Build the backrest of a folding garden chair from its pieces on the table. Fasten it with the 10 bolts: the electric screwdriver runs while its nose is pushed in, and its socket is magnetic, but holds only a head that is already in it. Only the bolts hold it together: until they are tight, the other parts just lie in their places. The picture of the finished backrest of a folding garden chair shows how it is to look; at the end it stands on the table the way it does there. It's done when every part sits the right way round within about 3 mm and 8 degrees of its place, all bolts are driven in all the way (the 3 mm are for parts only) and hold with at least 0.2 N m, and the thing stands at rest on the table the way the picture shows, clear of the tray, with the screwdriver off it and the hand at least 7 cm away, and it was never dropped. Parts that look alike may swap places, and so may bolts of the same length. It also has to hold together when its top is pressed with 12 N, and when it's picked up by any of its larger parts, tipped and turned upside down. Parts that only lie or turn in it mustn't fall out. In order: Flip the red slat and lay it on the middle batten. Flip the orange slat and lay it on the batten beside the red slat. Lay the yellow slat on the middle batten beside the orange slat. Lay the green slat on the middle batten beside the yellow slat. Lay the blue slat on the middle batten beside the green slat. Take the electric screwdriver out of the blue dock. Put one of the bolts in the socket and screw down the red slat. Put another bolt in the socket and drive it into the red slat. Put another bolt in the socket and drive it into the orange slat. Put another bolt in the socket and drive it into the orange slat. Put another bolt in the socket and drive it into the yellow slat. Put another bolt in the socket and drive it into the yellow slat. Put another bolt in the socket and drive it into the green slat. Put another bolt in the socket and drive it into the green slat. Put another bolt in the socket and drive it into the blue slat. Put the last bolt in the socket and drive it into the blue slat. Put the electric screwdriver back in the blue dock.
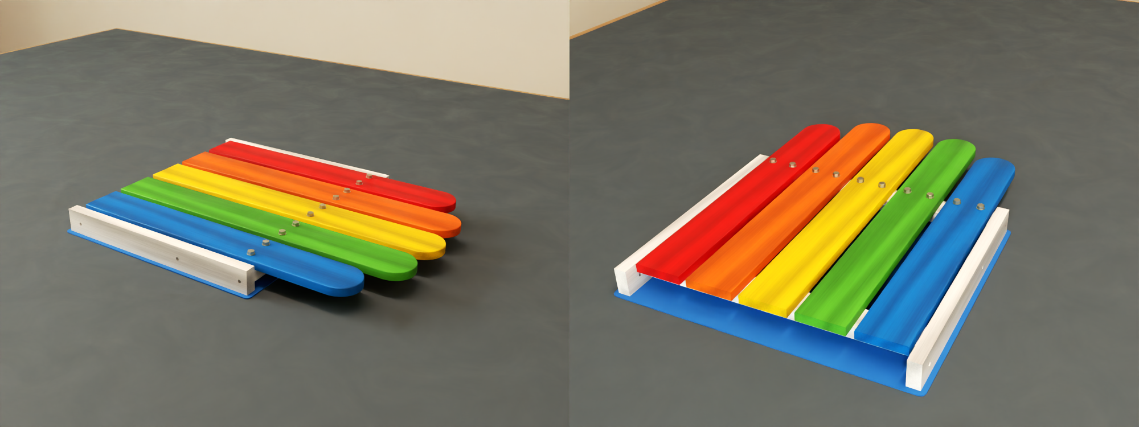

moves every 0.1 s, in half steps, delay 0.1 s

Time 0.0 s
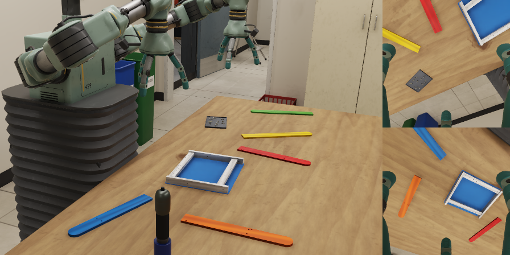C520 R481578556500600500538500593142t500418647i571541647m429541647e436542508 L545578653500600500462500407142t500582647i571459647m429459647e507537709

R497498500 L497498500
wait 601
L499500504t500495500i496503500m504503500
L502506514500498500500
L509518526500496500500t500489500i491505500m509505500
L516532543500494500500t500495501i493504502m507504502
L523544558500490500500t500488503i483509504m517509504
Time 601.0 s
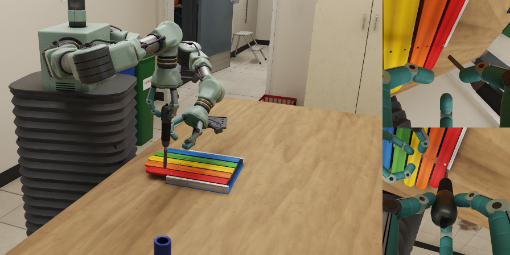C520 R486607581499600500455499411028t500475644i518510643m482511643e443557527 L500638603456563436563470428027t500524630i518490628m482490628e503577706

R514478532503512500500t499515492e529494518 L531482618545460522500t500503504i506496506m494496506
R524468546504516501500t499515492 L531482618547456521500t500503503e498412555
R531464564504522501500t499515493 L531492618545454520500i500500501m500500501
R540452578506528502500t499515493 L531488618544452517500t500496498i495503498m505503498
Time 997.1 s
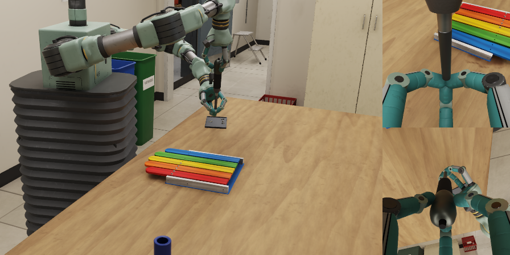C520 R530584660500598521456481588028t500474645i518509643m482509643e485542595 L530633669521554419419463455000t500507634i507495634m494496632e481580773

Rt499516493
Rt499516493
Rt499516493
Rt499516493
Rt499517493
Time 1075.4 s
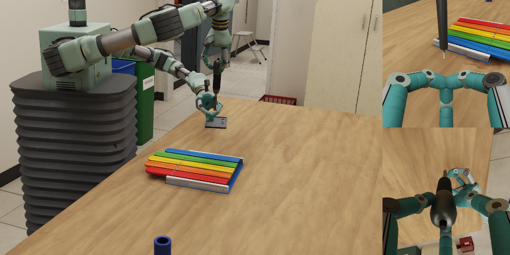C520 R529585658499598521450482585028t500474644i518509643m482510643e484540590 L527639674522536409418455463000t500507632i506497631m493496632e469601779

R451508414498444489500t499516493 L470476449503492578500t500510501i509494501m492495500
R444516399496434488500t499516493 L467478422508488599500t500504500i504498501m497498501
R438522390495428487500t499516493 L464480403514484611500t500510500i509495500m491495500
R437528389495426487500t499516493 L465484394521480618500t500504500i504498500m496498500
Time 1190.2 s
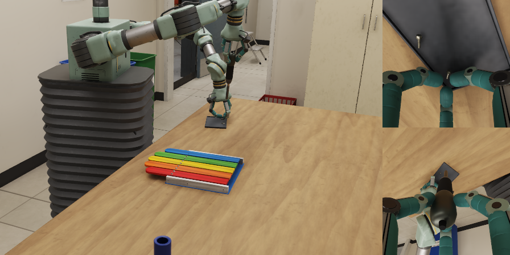C520 R545584694497597523400498496028t500474644i518509643m482510643e498540630 L545663742517599501402517514012t500514633i512493633m488493632e506567794

Rt499516493 L498506496
Rt499516493
Rt499516493
Rt499516493
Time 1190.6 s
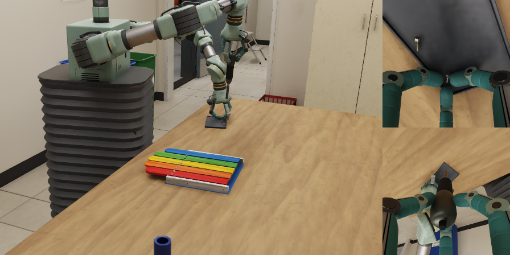C520 R545584694497597523400498496028t500474644i518509643m482510643e498540630 L546664742517599501402517514012t500514633i512493633m488493632e506568793

Rt499516493
Rt499516493
Rt499516493 Lt500495500i496503500m504502501
Rt499516493
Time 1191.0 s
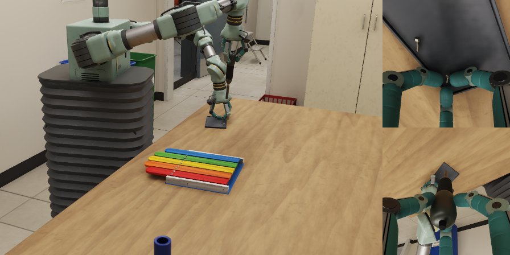C520 R545584694497597523400498496028t500474644i518509643m482510643e498540630 L546664742517599501402517514010t500513633i511493633m488493632e506568793

Rt499516493 Lt500495500i496503500m504502500
Rt499516493 Lt500495500i495502500m505503500
Rt499516493 Lt500495500i495502500m505503500
Rt499516493i488492493 Lt500498500i498501500m503501500
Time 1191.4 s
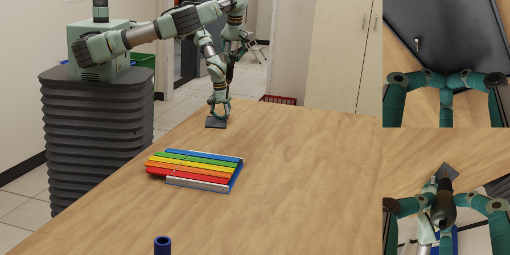C520 R545584694497597523400498496028t500474644i518509643m482510643e498540630 L546664742517599501402517514000t500507634i507496634m493496634e506568793

Rt499516493 Lt500498497i496503496m503502496
Rt499516493 Lt500497496i495504495m504503495
Rt499516493 L497496500t500495496i493504495m506504495
Rt499516493 L497494500i494504496
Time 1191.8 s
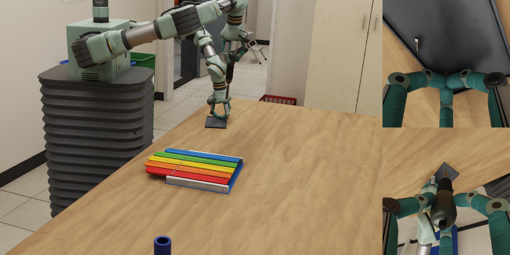C520 R545584694497597523400498496028t500474644i518509643m482510643e498540630 L546664742517599501402517514000t500508633i506496633m493496633e506568793

Rt499516493 L497488500
Rt499516493m516487490 L497482498
Rt499516493 L497474498
Rt499516493 L497466498
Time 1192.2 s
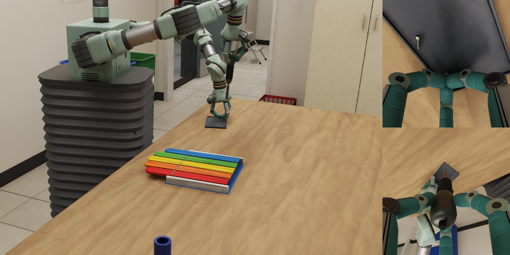C520 R545584694497597523400498496028t500474644i518509643m482510643e498540630 L545663742517599501402517514000t500508633i506496633m493496633e506567794

Rt499516493 L498462499
Rt499516493 L497466500
Rt499516493 L497476500
Rt499516493
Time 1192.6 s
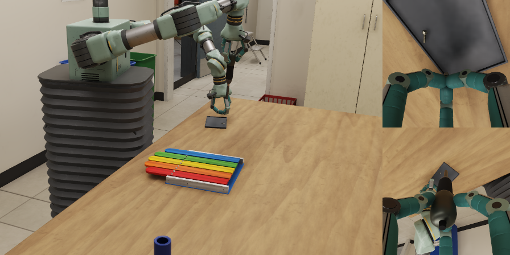C520 R545584694497597523400498496028t500474644i518509643m482510643e498540630 L545657742517598501402517514000t500508633i506496633m493496633e505563795

Rt499516493 L497494498
Rt499516493
Rt499516493
Rt499516493
Rt499516493
Rt499516493
Rt499516493
Rt499516493
Rt499516493 L498496499500498500500
R494496498t499516493 L498490496496494499500
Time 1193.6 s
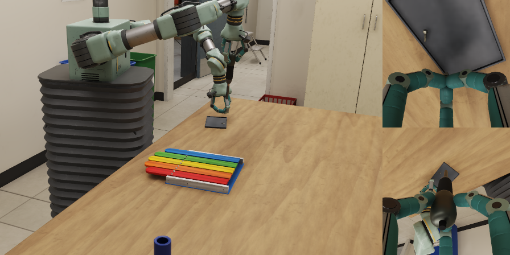C520 R545584694497597523400498496028t500474644i518509643m482510643e498540630 L545656742517599501402517514000t500508633i506496633m493496633e505563795

R491494499t499516493 L496480492491486499500
R488494499t499516493 L494470484480472500500i494505495
R487494501501498498500t499516493 L494460474466456503500
Rt499516493 L492450460445440508500
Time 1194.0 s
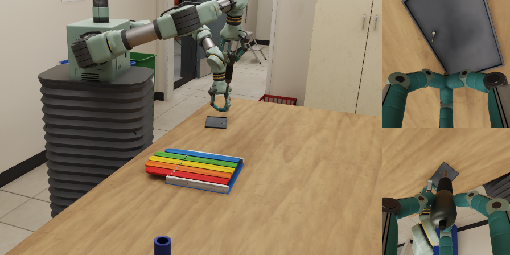C520 R543584694497597523400498496028t500474644i518509643m482510643e498540629 L545652740517598493401517497000t500508633i506496633m493496633e502563799

R493496500t499516493 L487444442426432511500
Rt499516493 L486440424408434518500
Rt499516493 L485440414399444521500
Rt499516493 L487446415401458522500
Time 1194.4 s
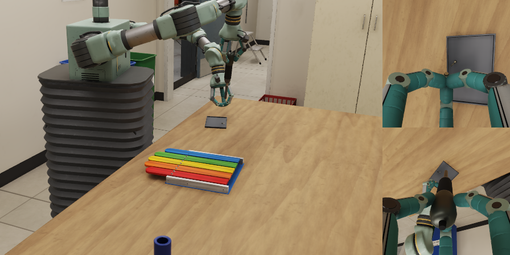C520 R543584694498597523400499495028t500474644i518509643m482510643e498540629 L543642726518586452411494456000t500508633i506496633m493496633e494573811

Rt499516493 L488456423410470519500i494504496
Rt499516493 L490470439428480515500
Rt499516493 L490480456449488510500
Rt499516493 L493488475469494505500
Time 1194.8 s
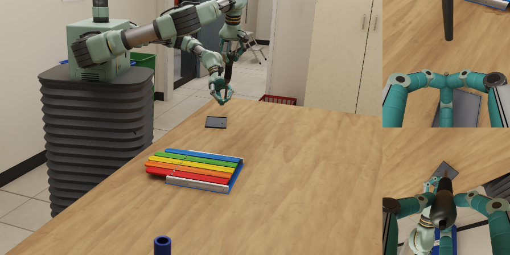C520 R543584694498597523400499495028t500474644i518509643m482510643e498540629 L542636714520558421420463453000t500507633i506496634m493496633e488586815

Rt499516493
Rt499516493 L496496495
Rt499516493 Lt500495497
Rt499516493
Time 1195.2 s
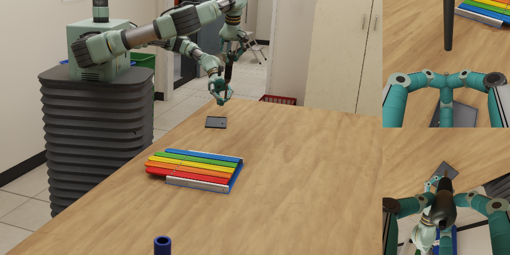C520 R543584694498597523400499495028t500474644i518509643m482510643e498540629 L541635713520553418421459454000t500507633i506496634m493496633e487588815

Rt499516493
Rt499516493
Rt499516493
Rt499516493
Rt499516493 B499498500
Rt499516493 B497488500
Rt499516493 B494473501
Rt499516493 B491458501
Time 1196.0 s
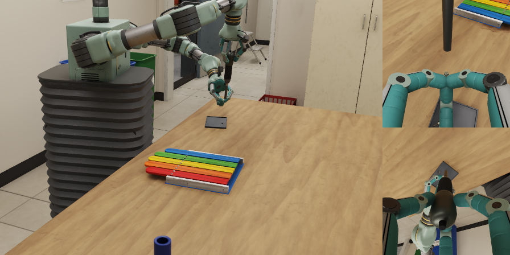C520 R542584693497597523400498495028t500474644i518509643m482510643e496540624 L541635711520552417421459455000t500507633i506496634m493496633e485588811

Rt499516493 B489448501
Rt499516493 L494494488503500500500 B487443500
Rt499516493 B487443501
Rt499516493 B489450501
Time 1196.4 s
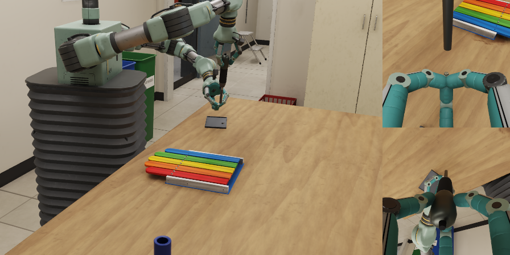C520 R534584669498597524400499495028t500474644i518509643m482510643e488540602 L532635688520553418421460454000t500507633i506496634m493496633e477588789

Rt499516493i488492494m516488489 B492462501
Rt499516493 B495477500
Rt499516493
Rt499516493
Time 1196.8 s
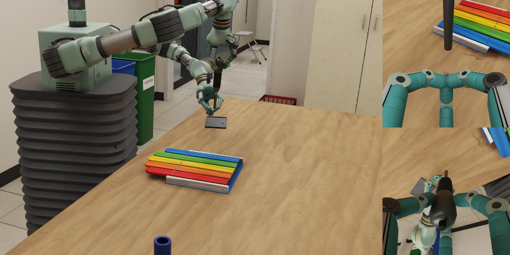C520 R530584656498597524400499495028t500474644i518509643m482510643e485540593 L528635675521554418421460454000t500507633i506496634m493496633e473588779

Rt499516493
Rt499516493
Rt499516493
Rt499516493
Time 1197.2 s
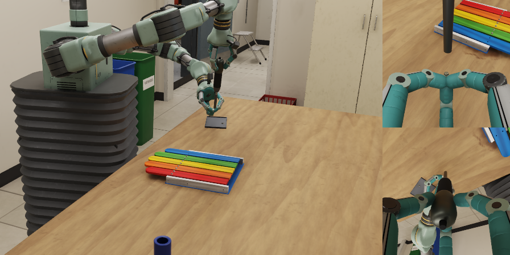C520 R530584659497597523400499495028t500474644i518509643m482510643e485540592 L528635677521553418421459454000t500507633i506496634m493496633e473588779

Rt499516493
Rt499516493
Rt499516493m516488490
Rt499516493
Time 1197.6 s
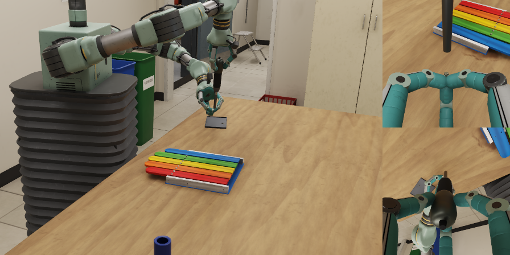C520 R530584658498597523400499495028t500474644i518509643m482510643e485540592 L528635676521553418421460454000t500507633i506496634m493496633e473588779

Rt499516493
Rt499516493
Rt499516493i487492493
Rt499516493
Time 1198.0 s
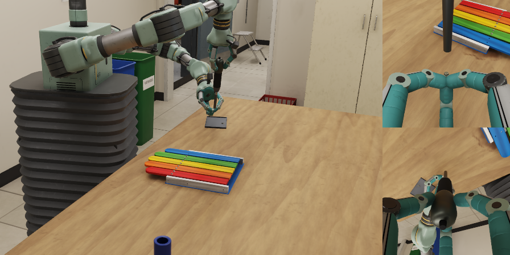C520 R530584658498597523400499495028t500474644i518509643m482510643e485540592 L528635676521553418421460454000t500507633i506496634m493496633e473588779

Rt499516493
Rt499516493
Rt499516493 Li494503495
Rt499516493
Rt499516493
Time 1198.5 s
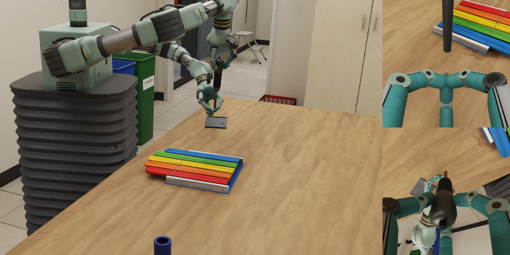C520 R530584658498597523400499495028t500474644i518509643m482510643e485540592 L528635676521553418421460454000t500507633i506496634m493496633e473588779

Rt499516493
Rt499516493
Rt499516493 Li494504495
Rt499516493
Rt499516493
Rt499516493
Rt499516493
Rt499516493
Rt499516493
Rt499516493
Rt499516493
Rt499516493
Rt499516493m515487490
Rt499516493
Rt499516493
Rt499516493
Rt499516493
Rt499516493
Rt499516493
Rt499516493
Rt499516493
Rt499516493m515488490
Rt499516493
Rt499516493
Rt499516493
Rt499516493
Rt499516493
Rt499516493
Rt499516493
Rt499516493
Rt499516493
Rt499516493
Rt499516493
Rt499516493
Rt499516493
Rt499516493
Rt499516493
Rt499516493
Rt499516493
Rt499516493
Rt499516493
Rt499516493
Rt499516493
Rt499516493
Rt499516493
Rt499516493
Rt499516493
Rt499516493
Rt499516493
Rt499516493
Rt499516493
Rt499516493 L498498496
Rt499516493 L499500492500500497500
Rt499516493 L500506486501502496500
